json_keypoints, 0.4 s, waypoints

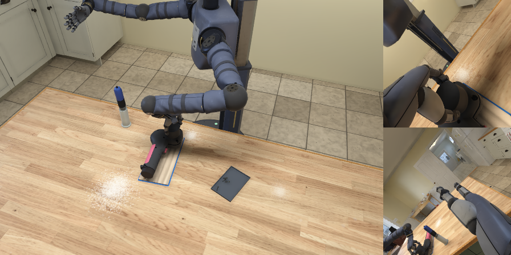R 645 -221 340, -50 86 -7, 86 51 3, 48, tips 69 88 87, 34 146 94, 5 156 99, -23 148 93, -49 124 82. L 288 404 102, 2 -3 -100, 75 66 0, 53, tips 15 -9 125, 24 -76 125, 7 -77 125, -10 -43 56, -22 -42 51. Base. Camera 364 1329 1016, -12 -70 -70, -99 17 0
{"right": {"points": [705.6, -324.8, 347.8, 615.8, -238.7, 338.8, 674.3, -204.3, 340.8], "thumb": [68.7, 88.0, 86.9], "index": [34.4, 145.9, 93.5], "middle": [5.5, 155.9, 99.3], "ring": [-23.2, 148.0, 93.4], "little": [-48.9, 123.6, 82.1]}, "left": {"points": [285.1, 407.8, 221.8, 314.9, 428.2, 101.7, 260.3, 380.1, 102.0], "thumb": [15.0, -9.1, 124.6], "index": [23.9, -76.3, 125.3], "middle": [6.6, -77.5, 125.2], "ring": [-10.2, -43.4, 55.6], "little": [-22.1, -41.6, 50.5]}, "base": [0.0, 0.0, 0.000]}

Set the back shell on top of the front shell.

{"right": {"points": [705.8, -324.7, 347.8, 615.8, -238.9, 338.8, 674.1, -204.3, 340.9], "thumb": [68.1, 88.3, 86.7], "index": [34.4, 145.8, 93.6], "middle": [5.5, 157.5, 97.9], "ring": [-23.1, 147.4, 94.2]}, "left": {"points": [286.6, 408.3, 218.8, 311.0, 424.7, 99.0, 267.3, 387.1, 98.8], "thumb": [18.0, -31.1, 122.6], "index": [22.4, -66.1, 124.0], "middle": [6.3, -65.9, 121.5], "ring": [-10.3, -43.6, 55.5], "little": [-21.9, -41.6, 50.5]}}
